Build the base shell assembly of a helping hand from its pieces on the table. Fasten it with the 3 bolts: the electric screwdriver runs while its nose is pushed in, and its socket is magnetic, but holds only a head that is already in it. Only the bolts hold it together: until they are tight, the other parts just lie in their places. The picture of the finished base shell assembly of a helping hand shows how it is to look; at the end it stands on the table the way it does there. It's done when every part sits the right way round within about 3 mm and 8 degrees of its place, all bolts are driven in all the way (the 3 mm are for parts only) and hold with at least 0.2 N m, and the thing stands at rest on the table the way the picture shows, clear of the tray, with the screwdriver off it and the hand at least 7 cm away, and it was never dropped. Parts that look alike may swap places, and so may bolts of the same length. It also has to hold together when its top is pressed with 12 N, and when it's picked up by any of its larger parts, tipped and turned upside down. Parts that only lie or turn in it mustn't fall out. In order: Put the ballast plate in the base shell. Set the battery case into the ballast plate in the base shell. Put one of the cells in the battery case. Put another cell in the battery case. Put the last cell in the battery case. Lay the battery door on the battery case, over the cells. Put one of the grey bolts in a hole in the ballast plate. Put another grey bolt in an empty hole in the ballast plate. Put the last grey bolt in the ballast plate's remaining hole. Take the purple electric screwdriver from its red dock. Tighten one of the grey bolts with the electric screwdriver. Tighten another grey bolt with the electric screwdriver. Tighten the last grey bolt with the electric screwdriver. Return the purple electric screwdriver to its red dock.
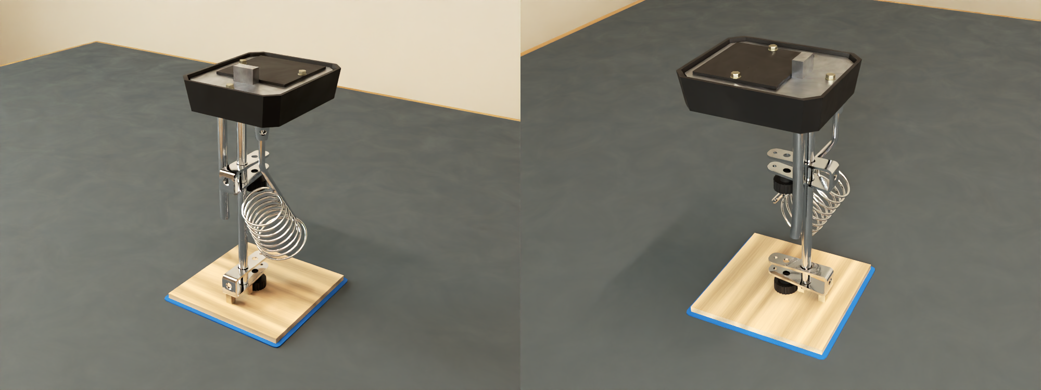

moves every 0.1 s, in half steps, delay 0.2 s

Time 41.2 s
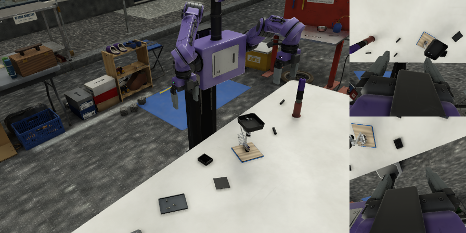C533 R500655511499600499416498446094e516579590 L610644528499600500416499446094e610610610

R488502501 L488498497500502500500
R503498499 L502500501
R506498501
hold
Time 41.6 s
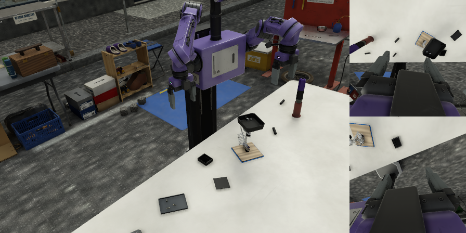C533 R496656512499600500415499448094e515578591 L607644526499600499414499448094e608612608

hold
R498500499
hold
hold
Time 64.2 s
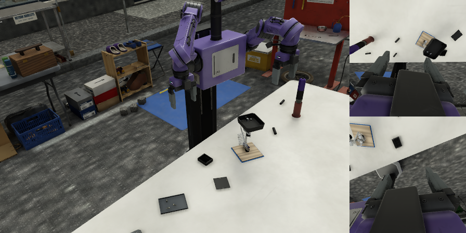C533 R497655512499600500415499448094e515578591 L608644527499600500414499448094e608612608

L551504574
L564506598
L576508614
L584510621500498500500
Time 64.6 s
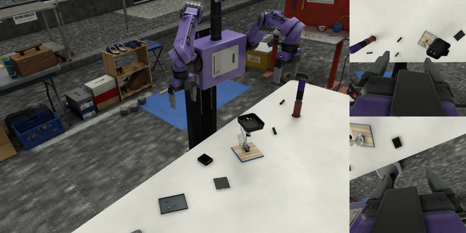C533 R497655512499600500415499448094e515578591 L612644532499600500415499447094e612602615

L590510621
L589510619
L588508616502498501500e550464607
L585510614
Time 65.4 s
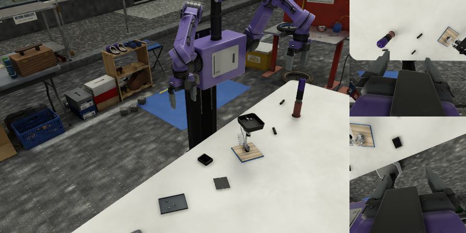C533 R497655512499600500415499448094e515578591 L637647566498600498416498446094e627583650

L579514607503498499500e568522602
L572514595503498499500e589542596
L564512582e602562592
L555512569e590564575
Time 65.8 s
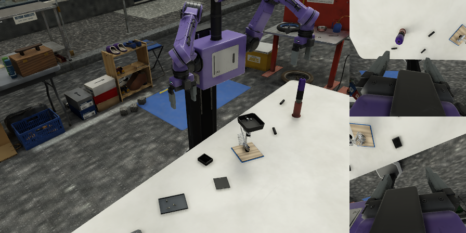C533 R497655512499600500415499448094e515578591 L649649584499600498416498445094e633583666

L544510555e570558558
L533508538
hold
hold
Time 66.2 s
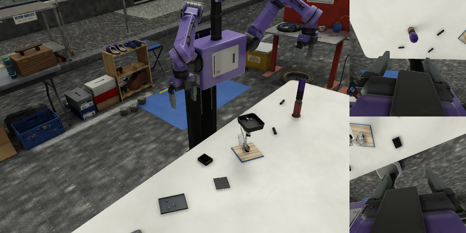C533 R497655512499600500415499448094e515578591 L658651595499600499416498445094e647591679

hold
hold
hold
hold
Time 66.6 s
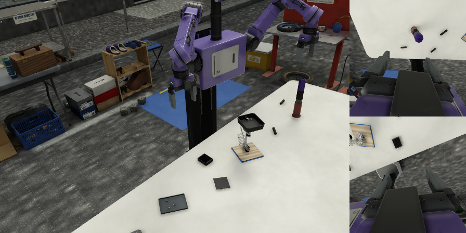C533 R497655512499600499415499448094e515578591 L660651598499600499417499445094e650594682

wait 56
R502510487e511506483
R503522470e523512462
R507536448
R510546434
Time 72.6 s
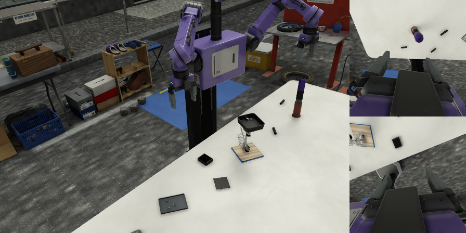C533 R497655512499600499415499448094e515579591 L660651598499600500417499445094e650594681

R511550427
R509550431
R506544441
R506536452
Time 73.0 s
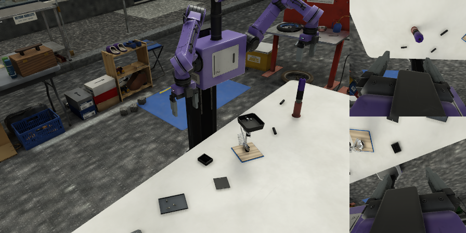C533 R498661503499600500415499448094e517581581 L660651598499600500417499445094e650594682

R504524469
R502514483
hold
hold
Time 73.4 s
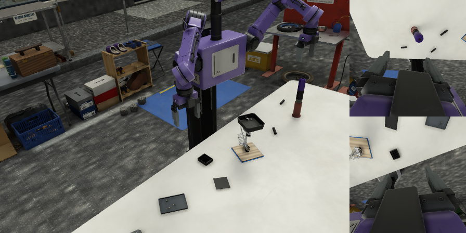C533 R499668495499600500415499448094e517585572 L660651598499600500417499445094e650594682

hold
hold
hold
hold
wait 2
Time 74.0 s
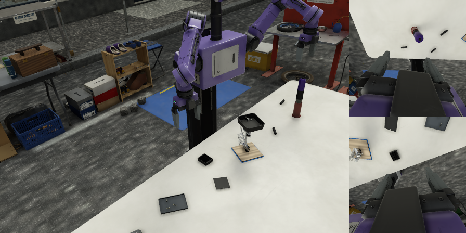C533 R499668494499600499415499448094e517585571 L660651598499600500417499445094e650594681

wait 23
B500500499
R496500500e507502499 L499500497 B500500494
R485500504500502500500 L494500488500502500500 B500500487
R470500508500506500500 L489500477500504500500 B500500478
R457502513500508500500 L482500467500508500500e503498470 B500500470
R449500517500510500500 L480500462500510500500 B500500462
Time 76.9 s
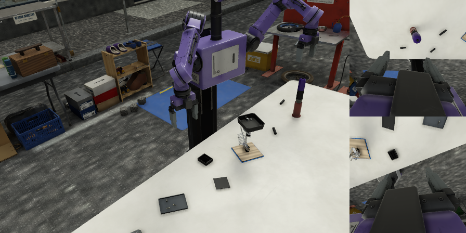C533 R495668495498600499413498450094e516585571 L659651595499600500415499447094e650594679

R447500519500510500500 L477500462500510500500 B500500456
R449500521500510500500 L476500463500510500500 B500500449
R453500524500508500500 L476500466500508500500 B500500443
R454500526500508500500 L474498469498508499500 B500500436
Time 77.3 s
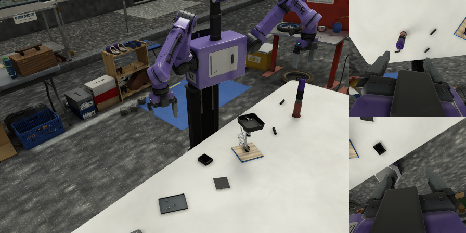C533 R471668504499600500406499465094e506584575 L649652577499600500408499461094e652593664

R458500526500508500500 L474498473498508499500 B500500431
R462500527500508500500 L475498474498508500500 B500500426
R468500525500508500500 L475500478500508500500 B500500422
R473500525 L476500481500506500500 B500500419
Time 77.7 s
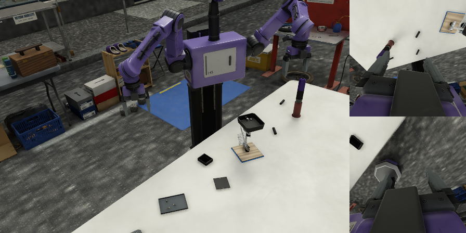C533 R439668525499600500401499487094e491584584 L629651555499600500401499483094e650592639

R477500523500506500500 L479500485500506500500 B500500416
R482500522 L480500490 B500500413
R485498521500506500500 L483498493500504500500 B500500411
R488498520 L485500496500504500500 B500500410
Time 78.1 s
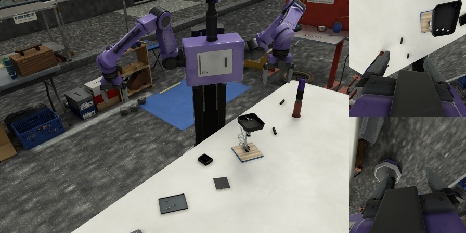C533 R410668556499600500401499514094e476583599 L600651535499600500400499510094e642591612

L489500496 B500500410
R496500509 B500500410
R499500504 B500500412
R502500499 L501498502 B500500414
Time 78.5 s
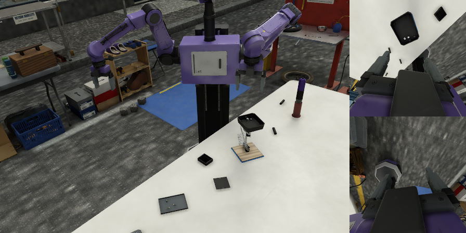C533 R389668596499600501408499540094e464583618 L567651524499600501407499536094e627591587

R504500494 L505498502 B500500416
R503498489500498500500 L510500501498498501500 B500500419
R504498483 L514500500 B500500423
R502498479500496500500 L519500499500496500500 B500500428
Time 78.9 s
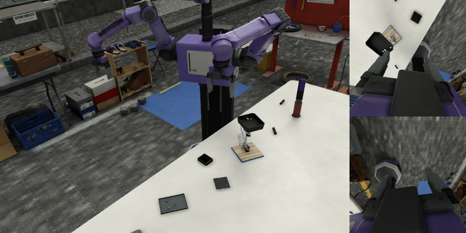C533 R380668634499600501421499561094e458583639 L535651522500600501418499558094e608591568

R503500472500494500500 L523500497500494500500 B500500433
R500500467500494500500 L527500494500494500500 B500500439
R499500462500494500500 L530500493500492500500 B500500445
R497498459501492501500e501506479 L534500493500492500500e531508499 B500500452
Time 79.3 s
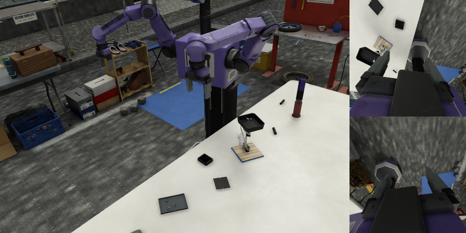C533 R380668664500600501433499574094e458583655 L512651525500600501430499571094e592591557

R497498455502492501500 L536500492500492500500 B500500459
R495500452500492500500 L538500487502492501500 B500500466
R493500450500492500500 L538500486500492500500 B500500473
R492500447500490500500 L539500487500492500500 B500500481
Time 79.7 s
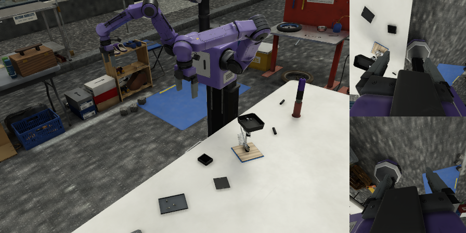C533 R382668679499600502440498580094e459584665 L500651529499600500437499578094e582592550

R491500447500490500500 L541500487500490500500 B500500489
R492500444500490500500 L543500486500490500500 B501500496
R492498447500490500500 L543500486500490500500 B508500500
R495498453 L535500487 B519500501
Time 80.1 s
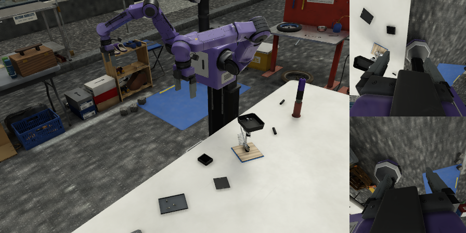C533 R382668679500600501440499580094e460584667 L500651529499600501437499578094e582593548

R493500464500494500500 L522502488501494498500 B531500502
R489506473 L507504490e513508494 B541500502
R489506483 L502504494 B551500502
R496502492 L502502497 B559500502
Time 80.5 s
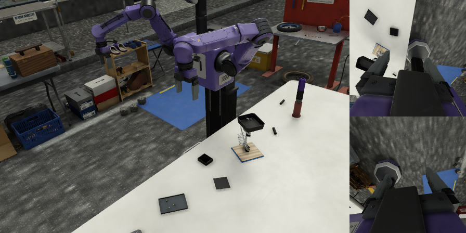C533 R375668667499600501437498578094e455585661 L500651521499600500434499575094e582594544

R499500494 B565500502
B569500503
B571500503
L501500498 B571500503
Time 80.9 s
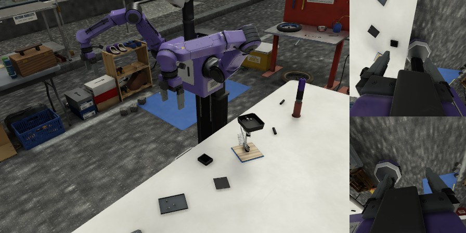C533 R356668648499600501436498577094e437585645 L482651505499600501433499574094e566595528

B569500502
L502498501 B565500502
B559500502
B552500502
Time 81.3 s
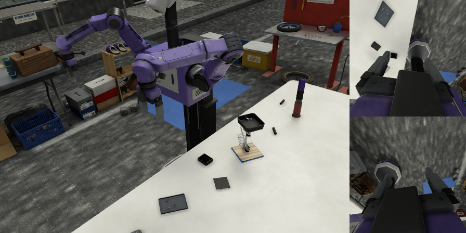C533 R334668628499600501436499577094e416585625 L462651485500600501433499574094e546595509

B542500502
B532500501
R504498505 L504498505 B520500501
R505496506 L504498505 B509500501
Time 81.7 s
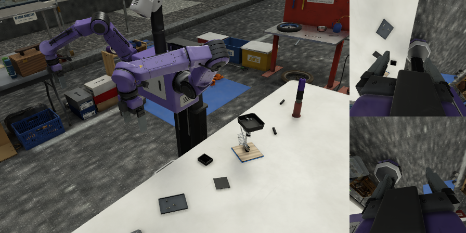C533 R319669613500600502435499576094e399585610 L447652471500600501432499573094e530595495

B502500503
R504498498499498502500 L509498501e506508495 B499500508
R500500483500496500500 L517498497500496500500e518520488 B499500516
R497500463500494500500 L526500491500494500500e531534478 B500500525
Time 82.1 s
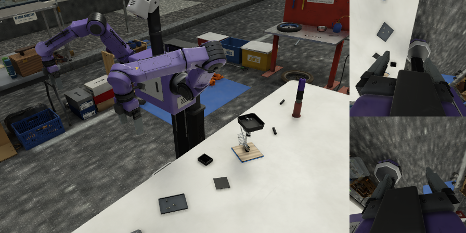C533 R317668610499600501435499576094e395585606 L445651469499600501432499573094e526595492

R498500452500492500500 L535502489500492500500e540546472 B500500532
R498498446500490500500 L540502490500490500500e545552471 B500500539
R503498448500490500500 L543500494500490500500e544554474 B500500545
R505498451500490500500 L542498497500490500500e542552478 B500500552
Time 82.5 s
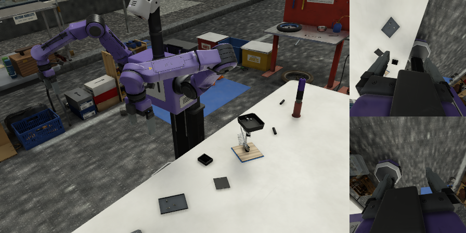C533 R316669593499600501427499569094e395586599 L459652466499600501425499566094e536599493

R505500453500492500500 L540500498500492500500e539552481 B500500557
R507500453500492500500 L538500498500492500500e535550484 B500500563
R508500456500492500500 L537500501500492500500e533546488 B500500568
R512498458 L534500503e529544491 B500500573
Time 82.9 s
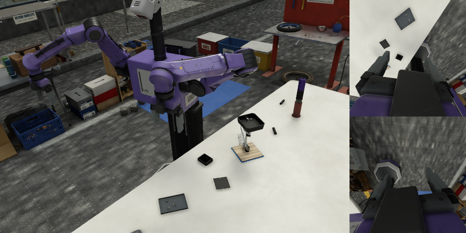C533 R319668562499600501415499553094e396587585 L484651465499600500413499549094e557607499

R513498462498494501500 L532500505500494500500 B500500577
R513500466498494501500 L527500508500494500500e522536497 B500500581
R513500471500494500500 L524500509502494499500 B500500584
R515500476500494500500 L521500509e515530499 B500500586
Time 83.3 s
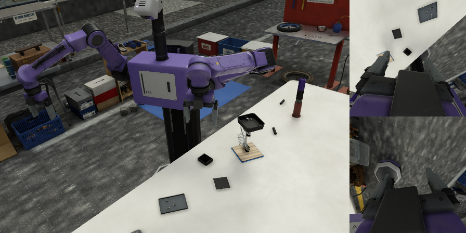C533 R332668523499600501405499530094e400588567 L516651470499600500404499527094e580614516

R513500481 L517500508499500498500 B500500588
R511500485 L514500508499504498500 B500500589
R509498489500498500500 L509500508500504500500 B500500590
R508498492 L504498507500504502500 B500500591
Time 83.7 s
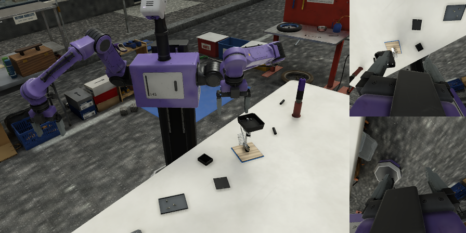C533 R357668486499600501400499504094e410588547 L548651485499600500400499501094e599619544

R505500495500498500500 B500500590
B500500589
R498500502 L500500500500500500500 B500500587
R494500504 L500500498500498498500 B500500585
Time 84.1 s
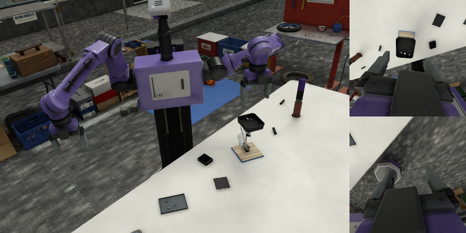C533 R390668458499600500403499477094e424589531 L574651507498600499403498477094e608620577

R489498507498502500500 L498500496500496498500 B500500582
R485500508 L495500491500494498500 B500500579
R480500508500504500500 L492500488 B500500575
R475500508500504500500e498498501 L490498483500500500500e491474487 B500500570
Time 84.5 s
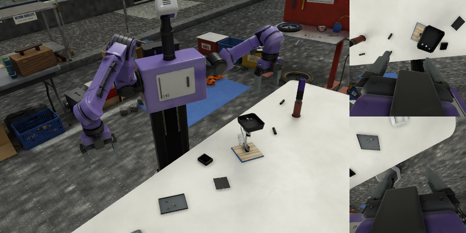C533 R424668441499600500411498455094e441589520 L592651532499600499411499454094e609620608

R470500508500506500500 L490498478500504500500 B500500564
R466500507500506500500 L488498474500506500500e485462484 B500500559
R462500508500506500500 L490500472500506500500 B500500553
R462500506500506500500 L489500471500506500500e481456478 B500500548
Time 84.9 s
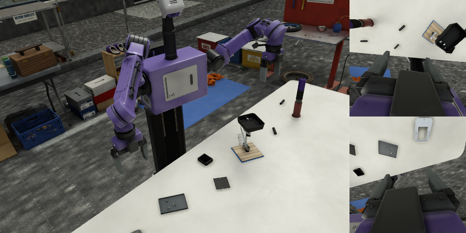C533 R451668434499600499420498440094e456588514 L601651552499600499422499437094e602617632

R456500507500508500500 L490500468500508500500e481454477 B501500541
R456500505500508500500 L489500466500508500500e476450473 B500500534
R451500504500508500500 L489500463500508500500e476448470 B500500527
R450500504500508500500 L488500462500508500500e475448465 B500500520
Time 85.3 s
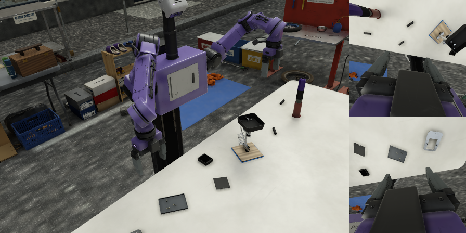C533 R466668432499600499426498433094e466587512 L605651564499600499428499430094e594611645

R447500504500510500500 L488498459498508499500e472448463 B500500512
R447502503500510500500 L490500457498510499500e472450459 B500500505
R447502503500510500500 L491498460498510499500
R453500505500508500500 L491498467500508500500e480464465
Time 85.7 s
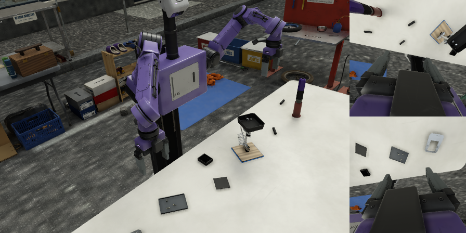C533 R467668432499600499426498433094e469586511 L605652565499600500429499430094e587603647

R466498504 L493500476500506500500
R481498504500504500500 L496500485e477472480
hold
hold
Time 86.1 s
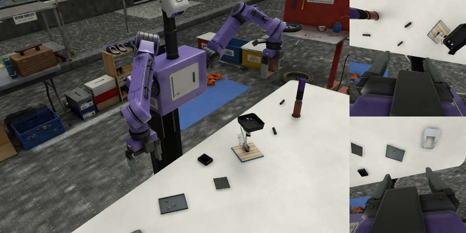C533 R460668432499600499424498436094e466585511 L603651560499600500426499433094e584597642

hold
hold
hold
hold
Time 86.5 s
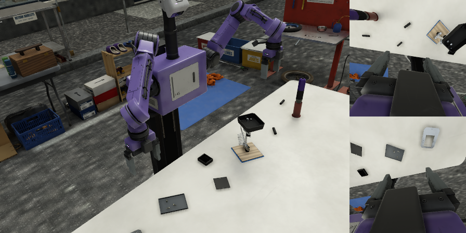C533 R459668432499600499423499436094e466585511 L603651559499600499426499433094e582595640

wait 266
R498506499502500501500
R496518495503500502500e487504484
R491536489507500505500e474508468
R486558481508500506500e459514450
R484576474510498507500e446522434
R481592468510498507500e433532421
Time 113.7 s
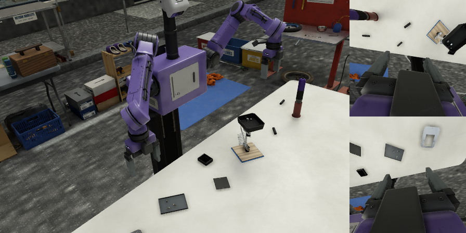C533 R459670432498600500423499436094e465586509 L603651559499600499426499433094e582595640

R482606459508500506500e420544412
R482614452e408558408
R483618443498504499500e398572409
R483620435491506496500e390582416
